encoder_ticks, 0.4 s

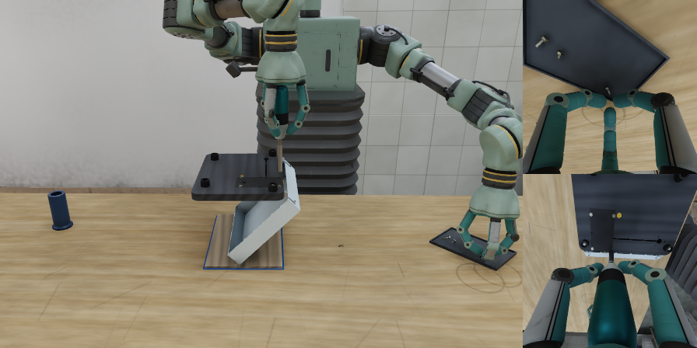R joints 107 18 -96 73 -113 116 43, 570 -87 278, 0 0 -100, -90 44 0, 23, tips 0 -18 146, 19 11 147, -16 8 146. L joints 61 40 -58 69 -146 100 94, 621 335 19, 17 -6 -98, -20 97 -10, 12, tips 0 14 133, 12 -7 133, -12 -7 132. Torso joints 319. Base. Camera 1416 -90 515, -93 -4 -37, -4 100 -1
3270,2249,961,2882,763,3363,2533,23,0,-18,146,19,11,147,-16,8,146,2743,2499,1385,2835,385,3180,3122,12,0,14,133,12,-7,133,-12,-7,132,319,0,0,2048

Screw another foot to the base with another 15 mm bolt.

3267,2250,961,2886,762,3361,2537,8,0,7,130,-16,-9,120,16,-6,123,2742,2498,1380,2833,384,3177,3114,12,0,14,133,12,-7,133,-11,-7,132,319,0,0,2048
